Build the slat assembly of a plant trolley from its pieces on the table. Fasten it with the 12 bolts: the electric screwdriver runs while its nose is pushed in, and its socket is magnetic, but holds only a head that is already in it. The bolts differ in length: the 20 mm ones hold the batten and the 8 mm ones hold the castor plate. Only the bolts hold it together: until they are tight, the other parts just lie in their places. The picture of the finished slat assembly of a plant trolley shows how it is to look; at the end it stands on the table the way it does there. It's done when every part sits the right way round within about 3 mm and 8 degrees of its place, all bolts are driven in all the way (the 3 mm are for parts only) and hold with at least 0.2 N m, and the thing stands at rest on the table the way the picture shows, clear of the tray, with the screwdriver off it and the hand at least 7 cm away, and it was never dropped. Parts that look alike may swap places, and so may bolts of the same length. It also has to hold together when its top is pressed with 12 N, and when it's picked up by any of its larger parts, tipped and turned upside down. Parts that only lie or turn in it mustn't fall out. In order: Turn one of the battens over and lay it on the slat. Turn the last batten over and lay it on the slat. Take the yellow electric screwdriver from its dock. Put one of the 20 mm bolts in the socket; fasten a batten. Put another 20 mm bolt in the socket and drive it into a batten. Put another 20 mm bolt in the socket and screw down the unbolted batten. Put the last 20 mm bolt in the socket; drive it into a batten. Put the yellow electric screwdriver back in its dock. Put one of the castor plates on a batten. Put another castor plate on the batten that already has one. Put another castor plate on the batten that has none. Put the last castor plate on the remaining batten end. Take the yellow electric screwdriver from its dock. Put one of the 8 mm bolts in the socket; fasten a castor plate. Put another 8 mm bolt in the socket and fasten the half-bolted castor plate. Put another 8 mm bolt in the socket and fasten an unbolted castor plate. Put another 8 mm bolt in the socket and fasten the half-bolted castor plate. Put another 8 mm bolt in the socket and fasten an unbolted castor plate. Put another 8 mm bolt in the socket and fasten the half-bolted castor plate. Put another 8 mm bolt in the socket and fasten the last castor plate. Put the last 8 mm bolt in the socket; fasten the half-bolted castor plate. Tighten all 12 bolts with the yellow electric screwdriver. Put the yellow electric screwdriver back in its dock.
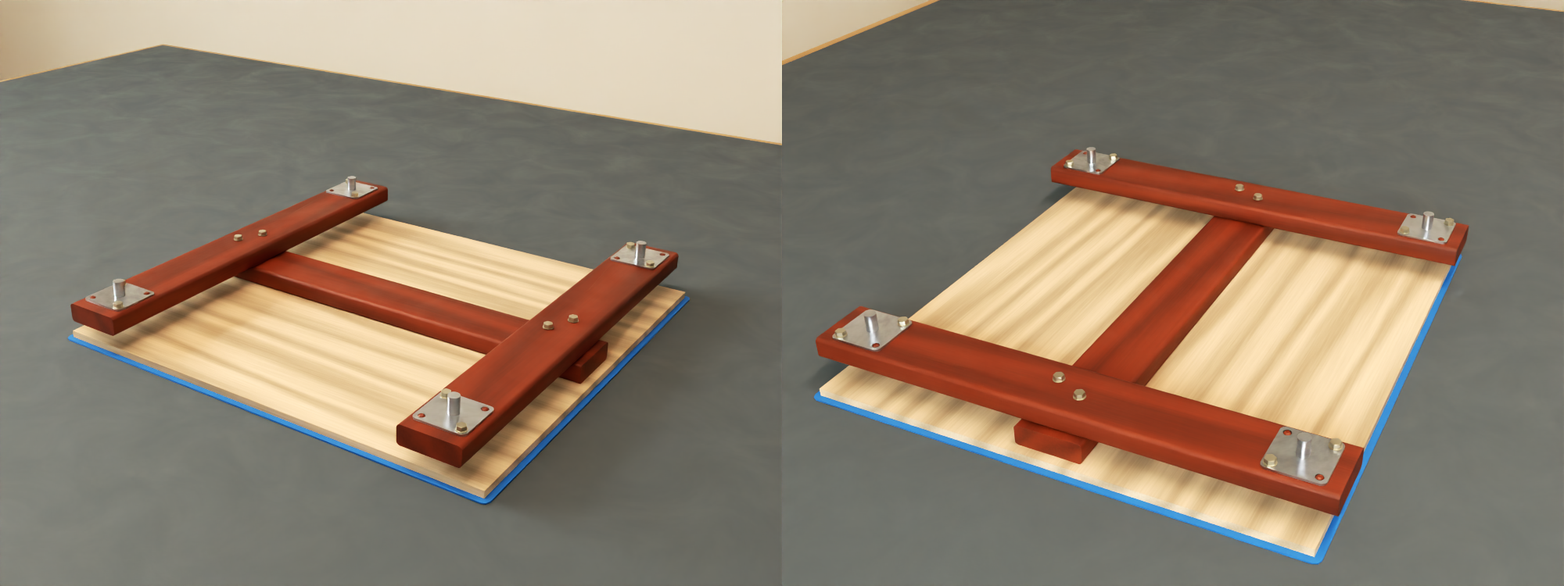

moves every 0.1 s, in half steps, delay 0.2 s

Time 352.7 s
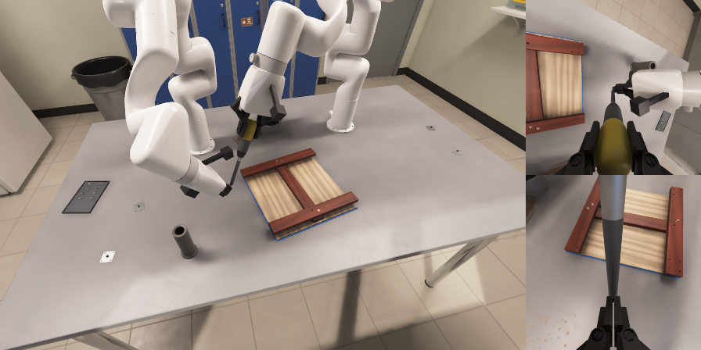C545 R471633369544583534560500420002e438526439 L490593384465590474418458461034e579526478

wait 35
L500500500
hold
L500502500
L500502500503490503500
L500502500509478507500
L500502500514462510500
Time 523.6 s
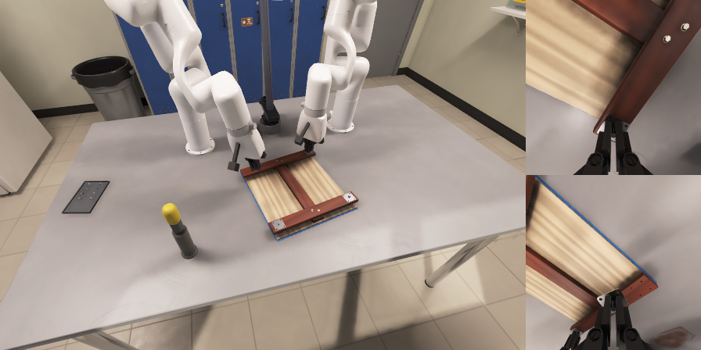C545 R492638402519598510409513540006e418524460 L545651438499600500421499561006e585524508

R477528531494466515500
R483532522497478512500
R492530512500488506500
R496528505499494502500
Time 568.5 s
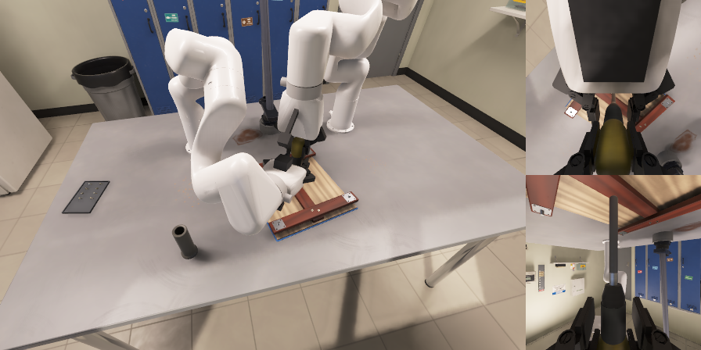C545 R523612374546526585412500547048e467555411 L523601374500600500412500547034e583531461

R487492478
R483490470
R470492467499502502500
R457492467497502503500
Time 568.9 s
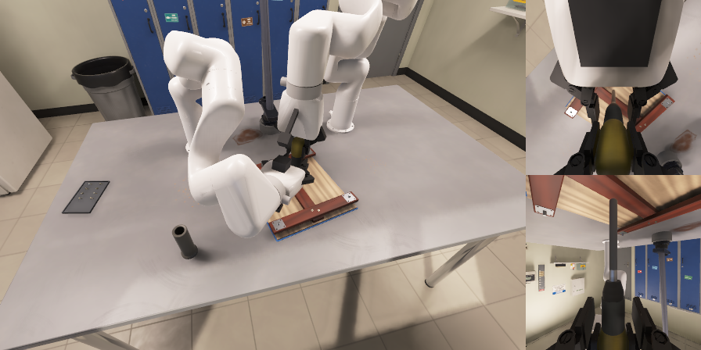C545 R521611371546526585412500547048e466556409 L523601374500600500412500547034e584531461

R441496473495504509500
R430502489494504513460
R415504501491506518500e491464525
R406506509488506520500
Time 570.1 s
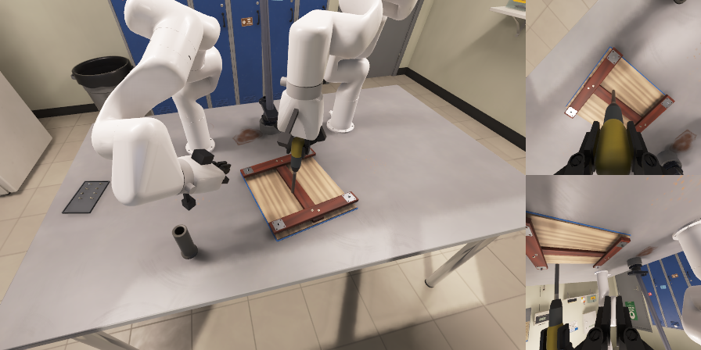C545 R470613369543556571423483561007e456539420 L523601374500600500412500547034e583531461

R398510518486510521500e472470540
R400512518486512521500
R400520516486512521500
R397526513486512521500
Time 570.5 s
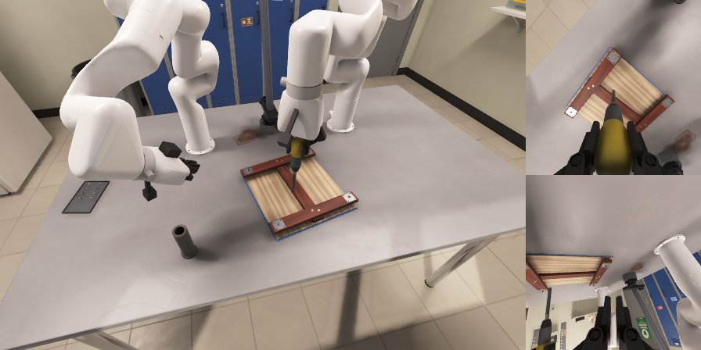C545 R447615373539568561431478569007e449532428 L523601374500600500412500547034e584531461

R403530515486512519500e473484530 L500498500
R400530516485514519500
R402532517485514519500
R403534515485514519500
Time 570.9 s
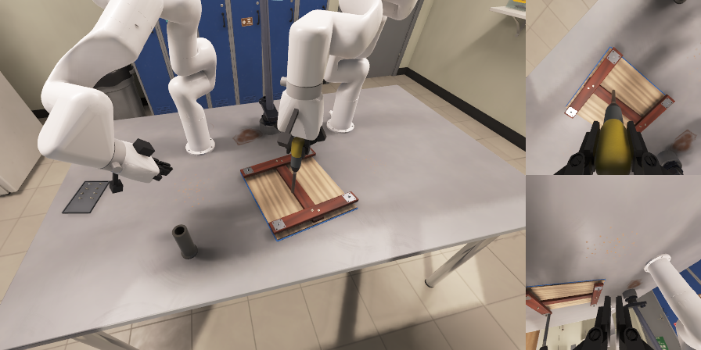C545 R425620377534579550442476578007e442528435 L523601374500600500412500547034e584531461

R403538513485514517500e482494514
R404538511485514517500
R403538513483516516500
R401536512483516516500
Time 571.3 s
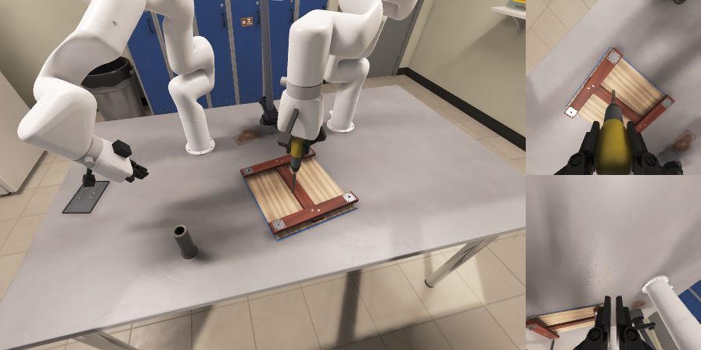C545 R404627380529588538454478586007e436526439 L523601374500600500412500547034e584531461

R397536511483516516500
R402532508483516516500
R399532512483518516500
R404534511482516514500
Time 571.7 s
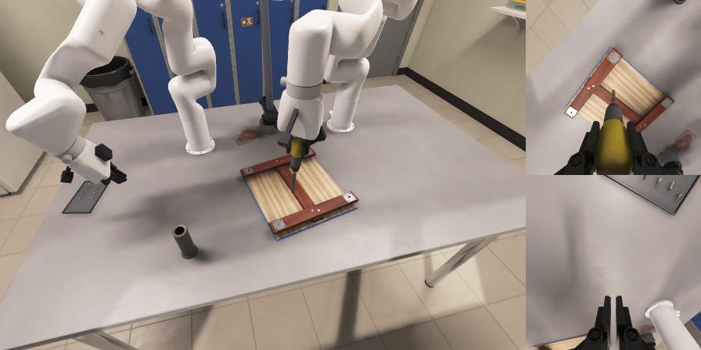C545 R383635383523594524466484593007e434527437 L523601374500600500412500547034e584531461

R408534510482516512500
R412534511484516512500
R429536508487512511500
R444538507490510508500
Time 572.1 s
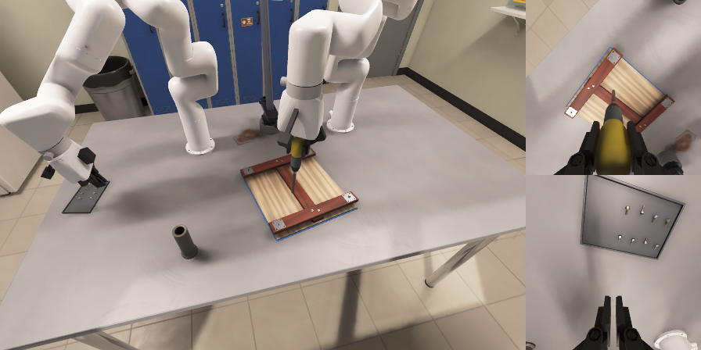C545 R361642386516598510480493598007e431530429 L523601374500600500412500547034e584531461

R464532504490506506500
R479524500
R492518498
R499512498
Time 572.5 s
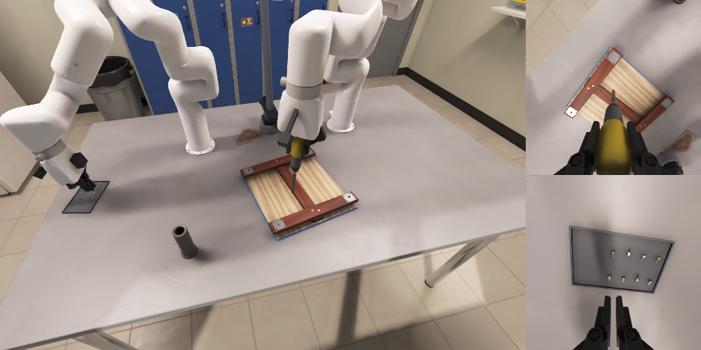C545 R349650388512599502487500599007e426533422 L523601374500600500412500547034e584531461

hold
R500502500500502500500
hold
hold
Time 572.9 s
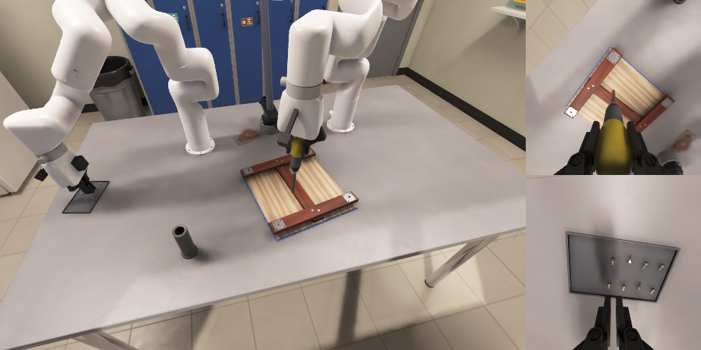C545 R348652388511599501487501599007e425535420 L523601374500600500412500547034e583531461

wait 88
R498500499
R492504498
R484508498
R476514497
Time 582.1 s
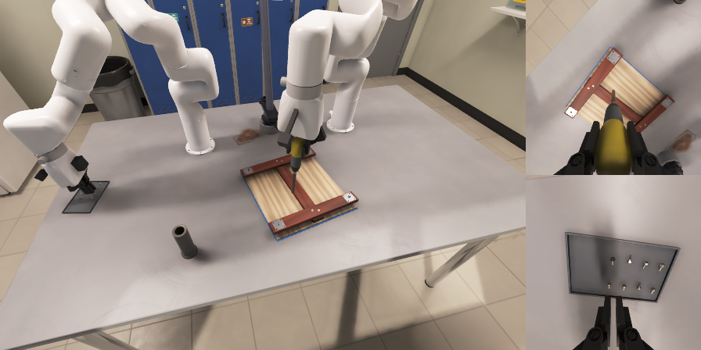C545 R348652388511599501488501599007e425535420 L523601374500600500412500547034e583531461

R468518497
R468518495e483524470
R474518497
R486516498
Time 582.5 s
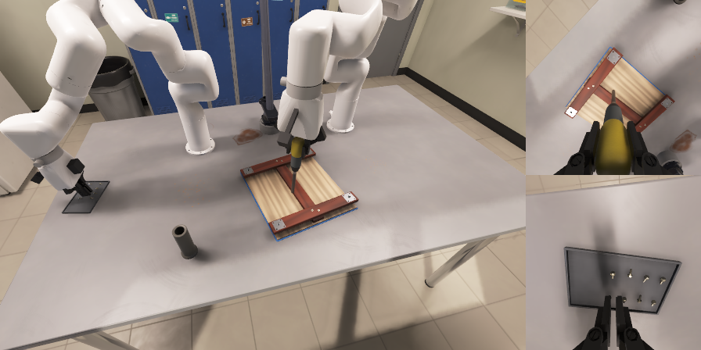C545 R343655388511599501488500599007e422538415 L523601374500600500412500547034e583531461

R494512500
R499508498
R500508500
R499504502
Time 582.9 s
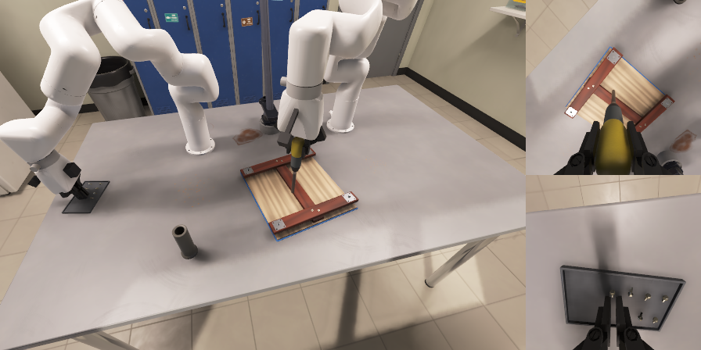C545 R339658387511599501488501599007e419542411 L523601374500600500412500547034e584531461

R500504500
hold
R502504501500500500494
hold
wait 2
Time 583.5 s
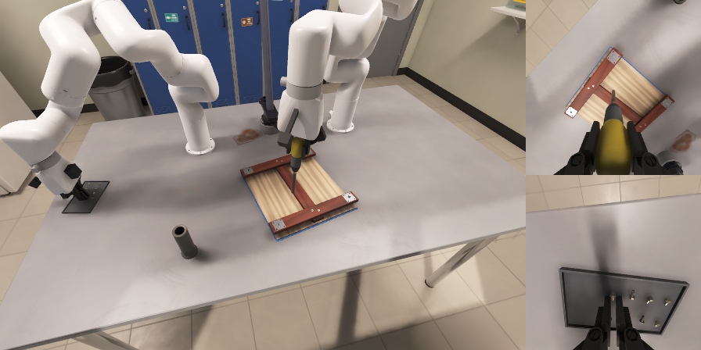C545 R339659387511599501488501599007e419542411 L523601374500600500412500547034e583531461

hold
hold
hold
hold
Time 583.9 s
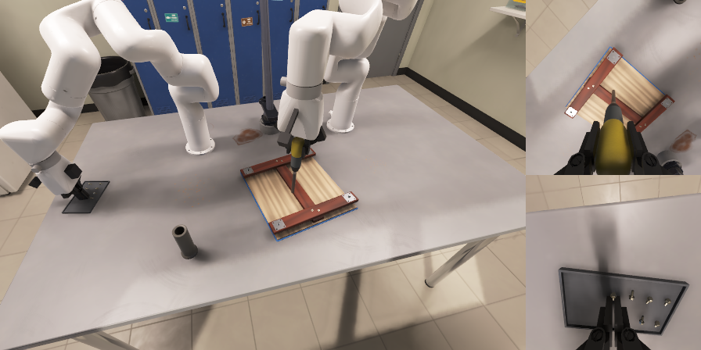C545 R339659387511599501488501599002e419542411 L523601374500600500412500547034e583531461

hold
hold
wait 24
R500500500 L496496501499498502500
R500498500 L489492503498494506500
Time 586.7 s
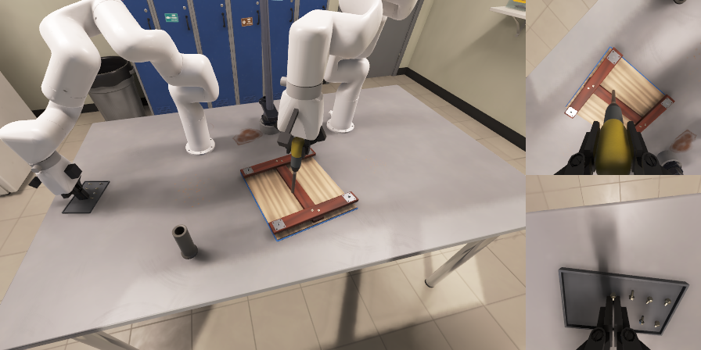C545 R339659387511599501488501599002e419542411 L523601374500600500412500547034e583531461

R500490500 L478484504497486510500
R500480500 L469476506496480513500
R504470499500496500500 L457468507497472520500
R513464499501490498500 L444462507497464526500
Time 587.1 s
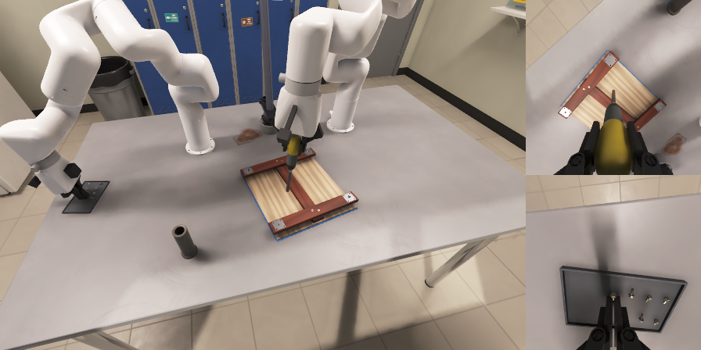C545 R339658387511599501488501599002e419542411 L519599375495600499409496541034e584530462

R524460496499482496500 L440460508500460529500
R538464496498472493500 L439458510502460532500
R554472492496458491500 L443464509502462530500
R565480489497450489500 L450476507503468526500
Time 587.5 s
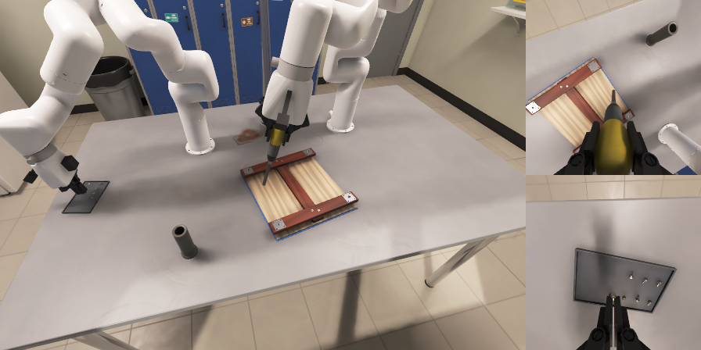C545 R343650387513599501478502598002e422537417 L507591377476597494404478515034e584529467

R576486488495444486500 L459488505502476521500
R578490486493442488500 L470496504502484515500
R580492489492442485500 L479502502502490509500
R580492487490440485500 L488510499
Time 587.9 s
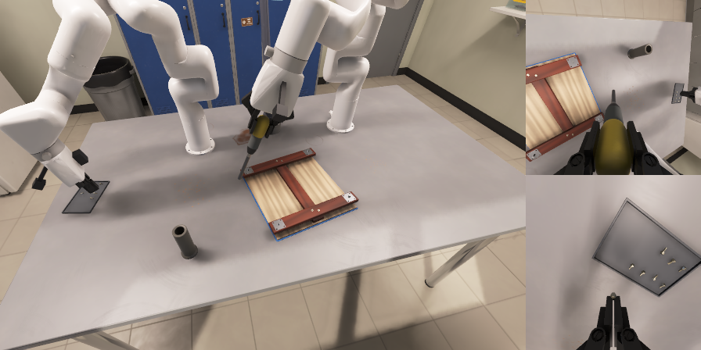C545 R358646384520598504443508582002e424531426 L497587378461592489408461494034e583527471

R576492488488442484500 L496508499
R576492488488442484500 L498504499
R579492491488442484500
R577490490486444484500 L500500500
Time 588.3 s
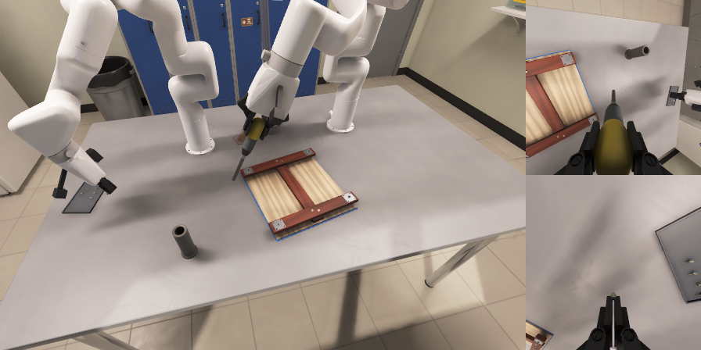C545 R375645382528596506415522548002e425527436 L495589378460591489409459491034e583527470

R580492489484446481500
R581490485482446483500
R585490486482444483500
R578490486480446482500
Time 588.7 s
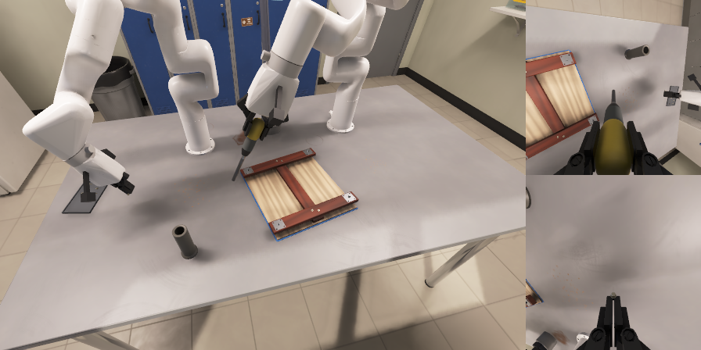C545 R393642380537593510407536506002e424525443 L495589378460591488409459491034e583527470

R578492488481448480500
R580492489479448480500
R582492487476446481500
R580492487476448481500
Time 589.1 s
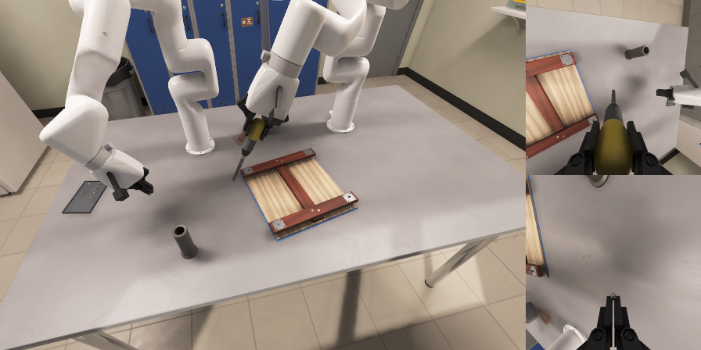C545 R410640377544589513419546463002e425524446 L495589378460591488409459491034e583527470

R583492485475448479500
R578492486473448478500
R576490488472450480500
R578490486472452480500
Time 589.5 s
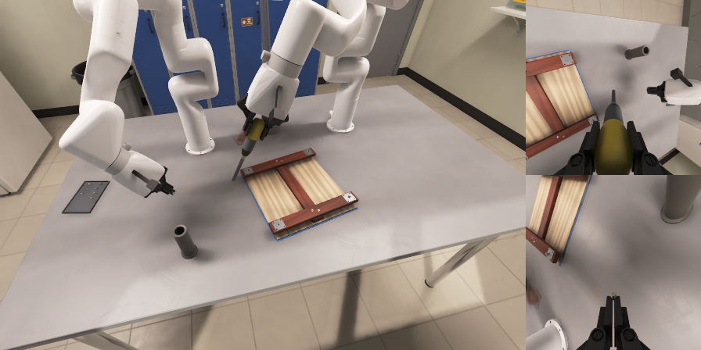C545 R428639374552584516449545427002e426524446 L495589378460591488409459491034e583527470

R578490486471452477500
R576492488469452477500
R576492488467454476500
R577494490468456479500
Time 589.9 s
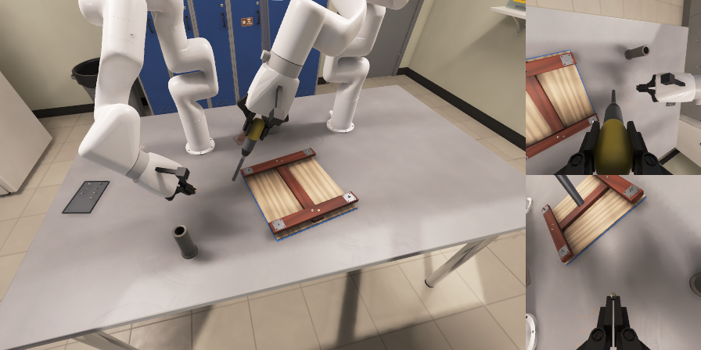C545 R445637372558579518487532406002e429525444 L495589378460591488409459491034e583527470

R572494493472462482500
R565492497476470483500
R554492500483478487500
R543492503488484492500
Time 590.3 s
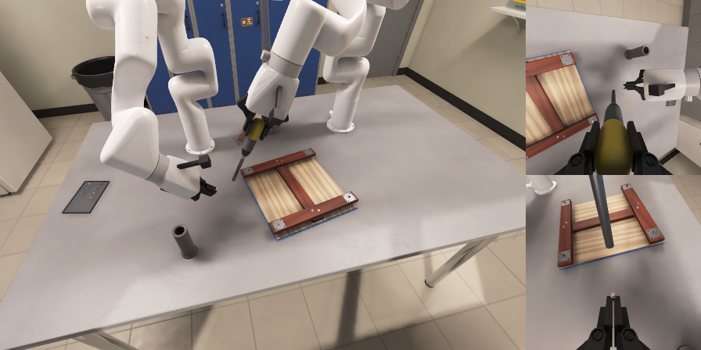C545 R461635370563575520521509403002e432525442 L495589378460591488409459491034e583527470

R530494504493492496500
R522498504
R512500503
R506498502
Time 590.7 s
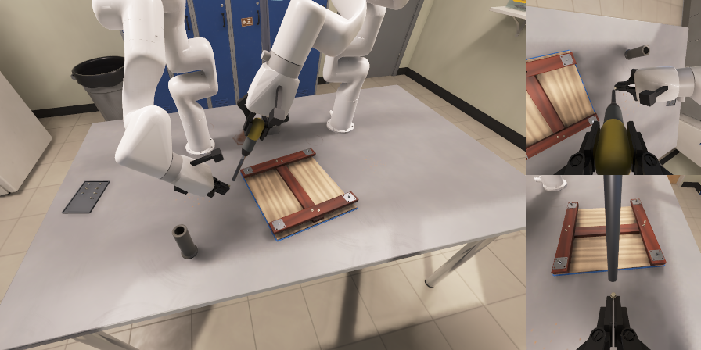C545 R469634371565573521531500405002e433525442 L495589378460591488409459491034e583527470

hold
hold
R500500500
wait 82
L498502499
L498506499
L496512499
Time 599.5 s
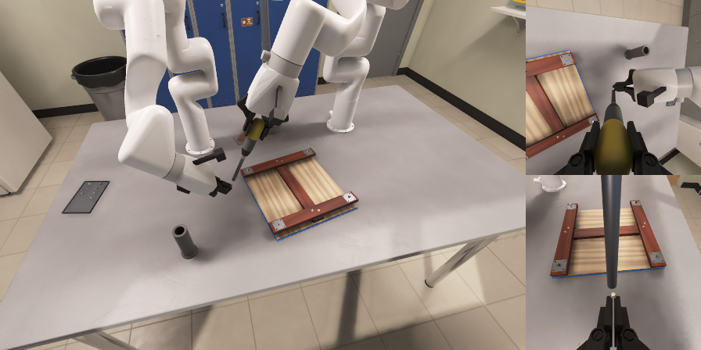C545 R470634371565573521530500405002e433525443 L495589378460591488409459491034e583527470

L493514496
L492514498
R500498500 L494510498
L498506499
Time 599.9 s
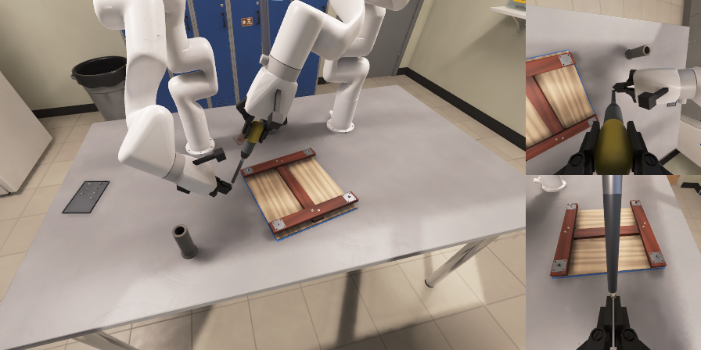C545 R471634371565573521530500405002e433525443 L494591378460591488409459491034e583528469

L498504499
L500502500
hold
hold
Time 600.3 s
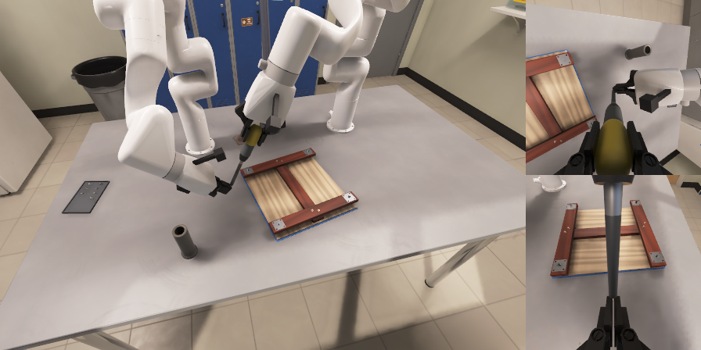C545 R470634371565573521530500405002e433525443 L493593378459591488410458491034e583528468

hold
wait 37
L500502500504490501500
L500502500510476503500
L498500499517460507500
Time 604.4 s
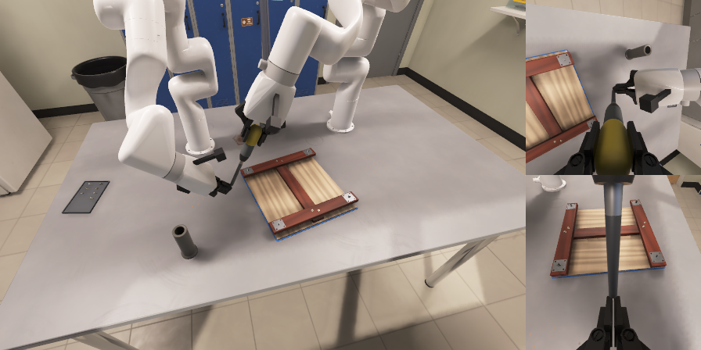C545 R470634371565573521530500405002e433525443 L493593378459591488410458490034e583528468

L499500498525444507500
L499502498528438510500
L498502499528436510500
L500502500528436510500
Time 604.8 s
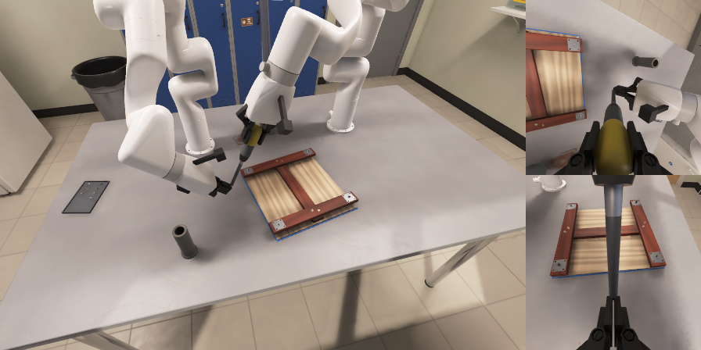C545 R470634371565573521530500405002e433525443 L493593377460591488421459455034e582528468

L498500501527436507500
L498498499529436508500
L500498500528436510500
L501500498523450508500
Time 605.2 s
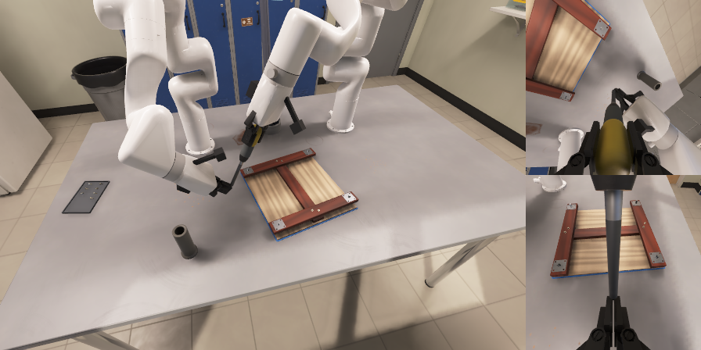C545 R471634371565573521531500405002e433525443 L493593378460591488456469416034e581528469

L498500499513470504500
hold
R500500500 L501502498499500502500
hold
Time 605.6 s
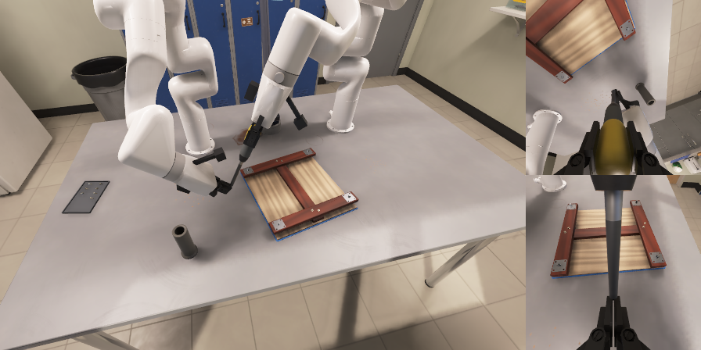C545 R470634371565573521530500405002e433525443 L492593377460591488486481403034e581528469

hold
hold
hold
hold
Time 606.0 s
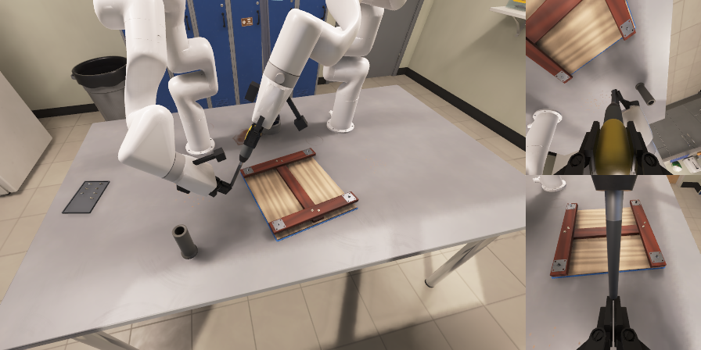C545 R470634371565573521530500405002e433525443 L493593377459590488485480403034e581528469

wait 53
R500500500500500500514
hold
hold
R496500499501500498503 L500496500
R490502497 L501490502
R480504499499502502500 L509488507498502499500
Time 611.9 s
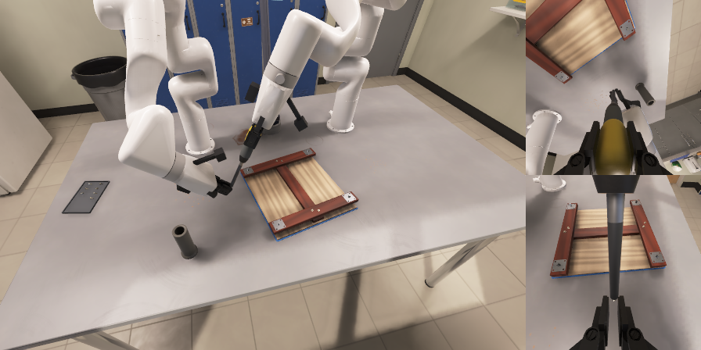C545 R471634371565573521530500405016e433525443 L493594377459590488485480403034e581528469

R473504501 L517488513499504498500
R458506511500502506500 L526492526498508493500
R443510526503502511500 L537494539496514491500
R429508539503504513500 L549500557495520486500
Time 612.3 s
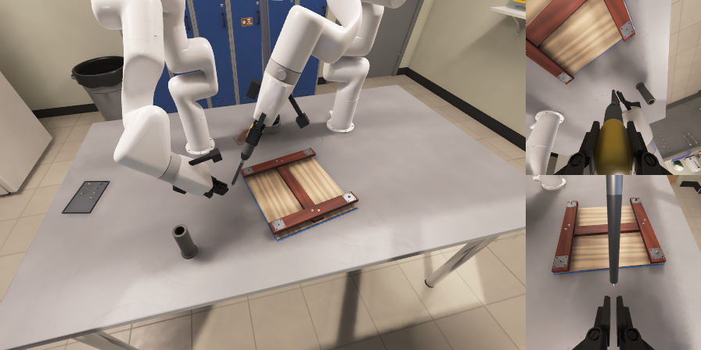C545 R467634371565573520530500405008e432525443 L494592379460591488483480404034e582527472

R424506552502506517500 L560506568494526484500
R418508558500508521500e455496573 L564510578495530482500
R419510561502506521500 L568512579497530482500
R418510565502506521500 L570514584498530483500
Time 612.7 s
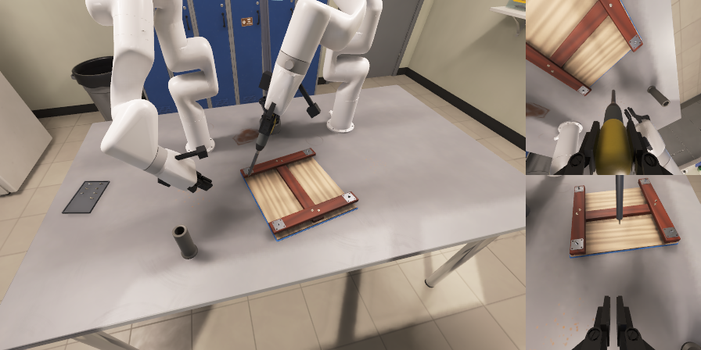C545 R452636379558579519526504404008e427523451 L504592391467594490467478408034e584524484

R416508564502508523500 L572512586497532481500
R409508558500508523500 L569512588499532481500e511512590
R406510547500508523500 L568512585501532482500
R399512536502508523500 L569514588501534482500
